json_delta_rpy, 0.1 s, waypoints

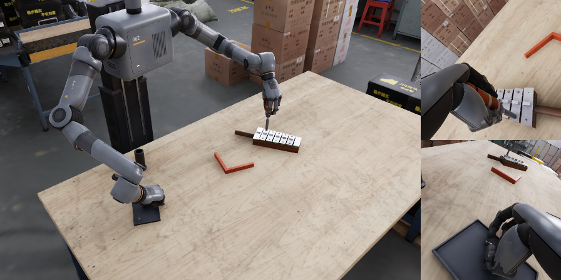R 454 -334 4, -24 10 -96, 28 96 3, 3, tips 17 32 107, 25 60 109, 6 44 75, -13 40 66. L 537 308 152, -1 0 -100, -87 50 1, 22, tips 17 -25 124, 25 -63 125, 6 -64 125, -14 -43 56. Base. Camera 1245 -892 991, -53 60 -59, 75 66 -1

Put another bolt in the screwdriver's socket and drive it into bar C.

{"right": {"position": {"x": 0.0, "y": -0.1, "z": -4.1}, "rotation": {"roll": -0.1, "pitch": -0.2, "yaw": 0.0}, "grip": 0.02, "thumb": {"thumb_x": 0.4, "thumb_y": 0.6, "thumb_z": 0.7}, "index": {"index_x": 0.0, "index_y": 0.8, "index_z": -0.1}, "middle": {"middle_x": 0.0, "middle_y": -0.1, "middle_z": 0.4}, "ring": {"ring_x": -0.2, "ring_y": 0.0, "ring_z": 0.1}}, "left": {"position": {"x": -0.2, "y": -0.3, "z": -1.1}, "rotation": {"roll": 0.3, "pitch": -0.2, "yaw": 0.0}, "grip": 0.08, "thumb": {"thumb_x": 4.9, "thumb_y": -35.0, "thumb_z": -13.9}, "index": {"index_x": -1.0, "index_y": 17.1, "index_z": -6.1}, "middle": {"middle_x": 0.0, "middle_y": 15.2, "middle_z": -7.4}, "ring": {"ring_x": 0.2, "ring_y": 0.4, "ring_z": 0.1}}}
